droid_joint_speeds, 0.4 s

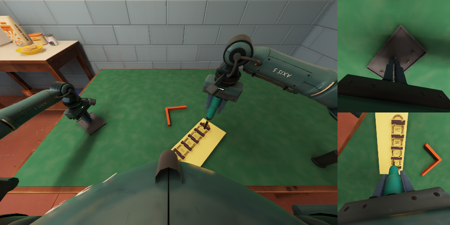R joints 83 45 -73 113 -91 103 -83, 417 -175 203, 1 0 -100, 50 86 0, 35. L joints 56 58 -63 73 -106 83 -86, 498 446 23, 0 1 -100, -99 14 0, 6. Torso joints 352. Base. Head 0 48. Camera 108 0 518, 67 0 -74, 0 -100 0

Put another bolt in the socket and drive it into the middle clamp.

[0.00, 0.00, 0.00, 0.00, 0.00, 0.00, 0.00, 0.99, -0.02, -0.02, -0.01, -0.03, -0.01, -0.04, -0.03, 0.93, 0.000, 0.000, 0.000, 0.000, 0.00, 0.00]
